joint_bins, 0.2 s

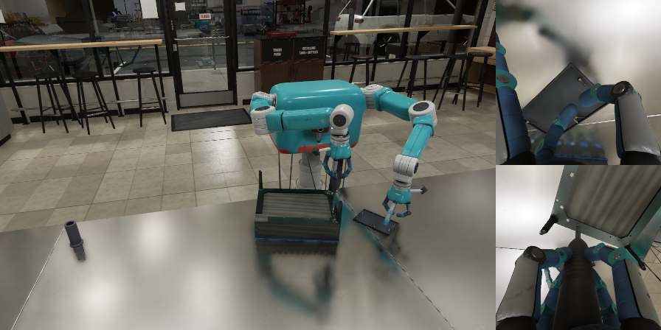R joints 93 32 -63 69 92 -100 -87, 539 -97 246, -2 3 -100, -80 60 3, 25, tips 0 -19 122, 18 0 122, 0 20 122, -19 0 122. L joints 90 32 -99 65 -77 67 86, 563 147 53, 1 0 -100, 79 61 1, 7, tips 0 10 111, 96 0 109, 0 -10 111, -96 0 108. Torso joints 399. Base. Camera 1484 -544 793, -89 12 -45, 15 99 -3

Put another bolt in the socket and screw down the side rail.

126 129 128 130 127 129 129 21 128 128 128 128 128 128 128 128 128 128 128 128 128 128 128 128 128 128 128 14 128 128 128 128 128 128 128 128 128 128 128 128 128 128 128 128
